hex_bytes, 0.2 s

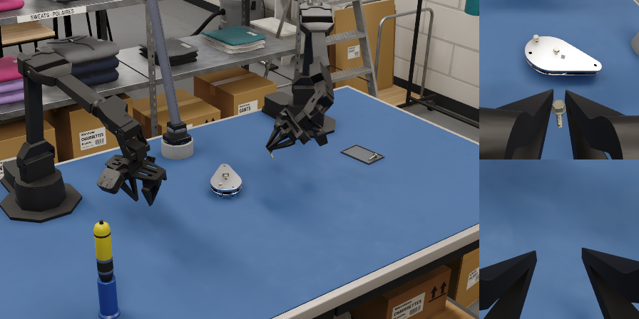R -225 878 1519, 9 98 16, 86 1 -51, 40. L 98 900 1867, -72 68 -14, -28 -9 96, 10. Camera 1016, 0 45 89, 100 -1 0

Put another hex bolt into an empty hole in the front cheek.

8008008008008008006399427519218429728CAE89
